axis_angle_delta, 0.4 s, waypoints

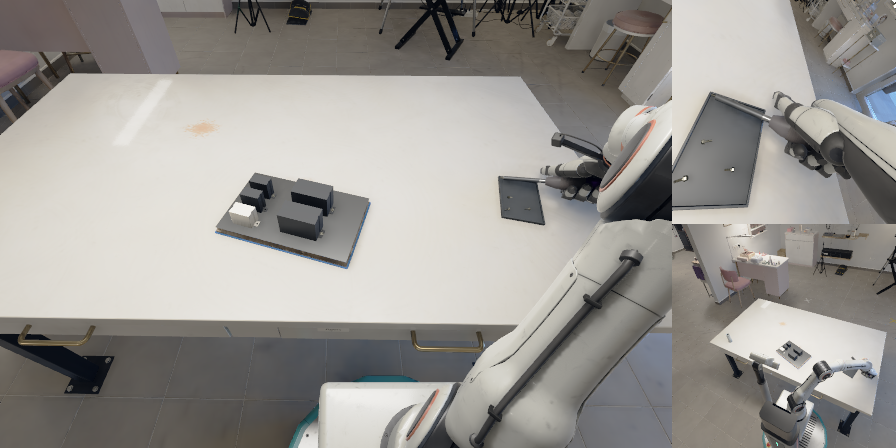R 565 -406 -13, -17 8 -98, 80 -57 -19, 0, tips 93 135 113, 30 45 97, 8 46 81, -16 46 75, -41 59 63. Base. Head 0 50. Camera 18 155 592, 64 0 -77, 0 -100 0

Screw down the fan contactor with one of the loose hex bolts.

position: -1.3 -1.5 1.3; rotation: -0.80 0.58 -0.17 1.5; thumb: -0.2 0.0 0.1; index: 0.0 0.0 -0.4; middle: 0.0 0.3 0.0; ring: 0.0 0.2 -0.2; little: 0.0 0.0 0.0
base: 0.0 0.0 0.0
